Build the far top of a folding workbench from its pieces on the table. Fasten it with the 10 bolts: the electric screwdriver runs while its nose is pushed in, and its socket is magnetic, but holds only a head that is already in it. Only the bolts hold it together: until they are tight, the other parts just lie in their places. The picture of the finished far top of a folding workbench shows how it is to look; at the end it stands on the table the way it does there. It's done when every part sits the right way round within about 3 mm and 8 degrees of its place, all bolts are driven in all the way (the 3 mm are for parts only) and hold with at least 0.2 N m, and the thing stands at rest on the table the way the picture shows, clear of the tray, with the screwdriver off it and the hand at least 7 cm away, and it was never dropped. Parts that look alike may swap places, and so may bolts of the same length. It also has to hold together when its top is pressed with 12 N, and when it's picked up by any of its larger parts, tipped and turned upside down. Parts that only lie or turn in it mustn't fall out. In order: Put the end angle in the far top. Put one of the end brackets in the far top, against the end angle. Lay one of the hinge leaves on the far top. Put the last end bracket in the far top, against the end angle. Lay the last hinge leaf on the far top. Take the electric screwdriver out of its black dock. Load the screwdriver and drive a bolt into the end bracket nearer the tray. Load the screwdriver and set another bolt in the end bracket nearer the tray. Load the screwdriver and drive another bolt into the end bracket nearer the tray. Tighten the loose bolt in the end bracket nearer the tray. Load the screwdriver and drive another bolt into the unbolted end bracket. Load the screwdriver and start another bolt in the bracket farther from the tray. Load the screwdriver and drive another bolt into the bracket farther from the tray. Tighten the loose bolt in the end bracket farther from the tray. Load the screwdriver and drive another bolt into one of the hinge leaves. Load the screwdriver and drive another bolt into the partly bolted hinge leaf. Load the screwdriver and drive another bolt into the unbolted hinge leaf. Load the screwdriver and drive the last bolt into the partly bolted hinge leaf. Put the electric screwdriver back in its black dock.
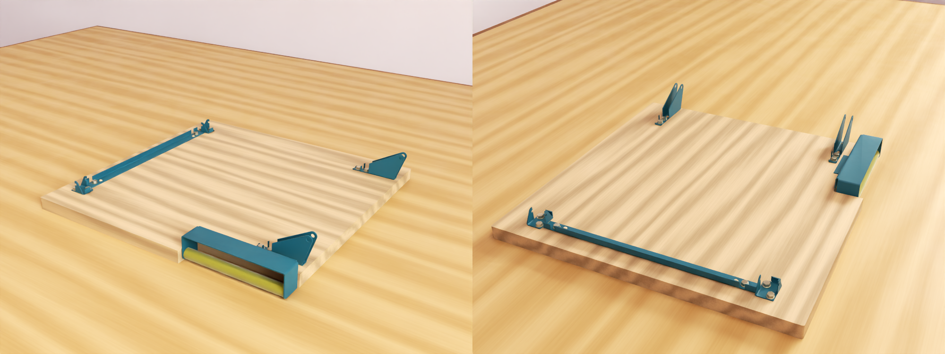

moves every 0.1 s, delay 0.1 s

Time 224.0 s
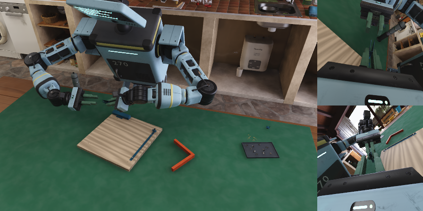C538 R421683498599498485488550414023e321667567 L432690500419547536512453587008e552669493

L499499499501499500500
R500500500
hold
hold
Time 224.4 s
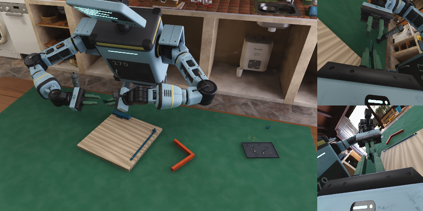C538 R422683498599498485488550414023e322667566 L432689500419545536511451586008e552670494

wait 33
R501500500
R503500500
R506500499
R508501498499500499500
R511501498
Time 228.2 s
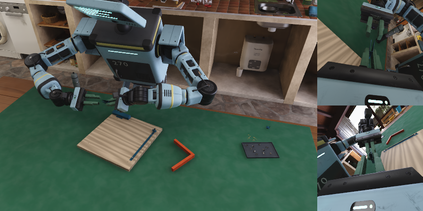C538 R423683498599498485488550414023e322668565 L432689500419545536511451586008e552670494

R513500498
R512500498
R510501498
R507501499
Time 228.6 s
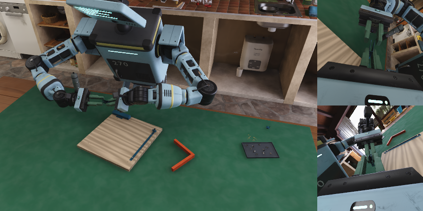C538 R429683497599497485489549414023e325670562 L432689500419545536511451586008e552670494

R504500499
R503500500
hold
hold
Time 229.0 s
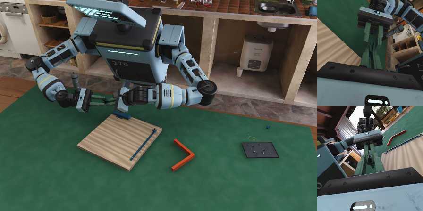C538 R431684497599497485489549414023e326670561 L432689500419545536511451586008e552670494

R500500500500500500477
hold
hold
L500500500
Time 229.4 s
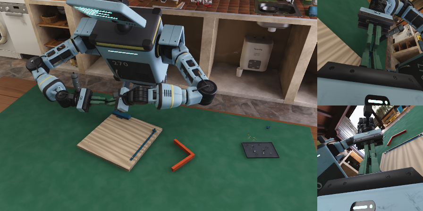C538 R431684497599497485489549414008e326670561 L432689500419545536511451586008e552670494

hold
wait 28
L500500500500500500515
hold
hold
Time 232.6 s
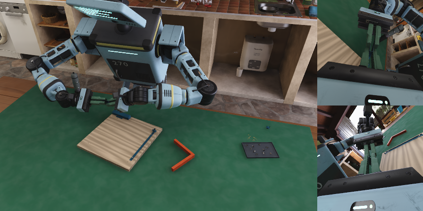C538 R431684497599497485489549414008e326670561 L432689500419545536511451586016e552670494

hold
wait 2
L502499499
L506496497
L514492493
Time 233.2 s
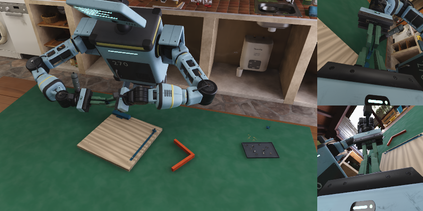C538 R431684497599497485489549414008e326670561 L432689499419545536511451586023e552670494

L522487488
L526486487
L525487488
R499500499498500501500 L528493492501500498500
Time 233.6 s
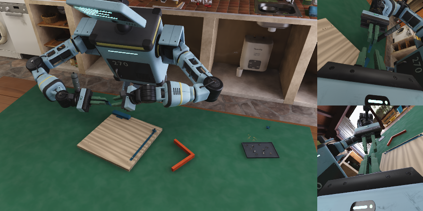C538 R431684497599497485489549414008e326670561 L442683494419545536511451587023e559667497

R498501498495500503500 L535500495501499495500
R498502497492500506500 L542504497502498493500
R497504496488500508500 L548508499502497491500e533482524
R496506495484499511500 L551509500502496490500
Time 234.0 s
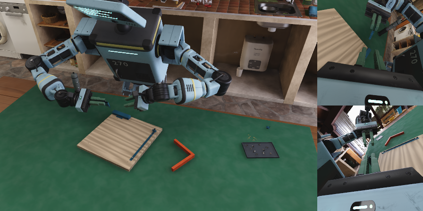C538 R430684496599502485486540409008e325669560 L459684492422551535505448586023e570663504

R495507494480498514500 L553508500502496489500
R495507492478497516500 L552508500503496489500
R495507491477496516500 L552507500502496489500
R495508492478495516500 L551506500502496489500
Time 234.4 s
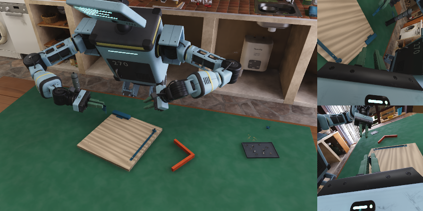C538 R428687493597518486484506401008e325664558 L482687493429562532490446584023e584655517

R494508492478494516500 L552505500502495490500
R493508492478492516500e502481491 L553506499501495490500
R493507492478491516500 L553509500501495489500
R492507492479490516500 L553510500501495489504
